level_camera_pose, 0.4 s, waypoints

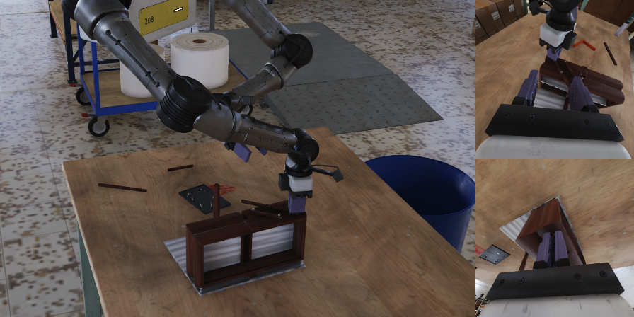R 174 993 1638, 0 100 0, 16 0 -99, 6. L 67 900 1765, 60 36 -71, -76 0 -65, 54. Base. Camera 1174, 1 46 89, 100 -2 0
R544748659500600500516500401006 L517725691560536429424500435054 B500500500

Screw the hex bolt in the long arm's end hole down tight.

R544748660500600500513500401000
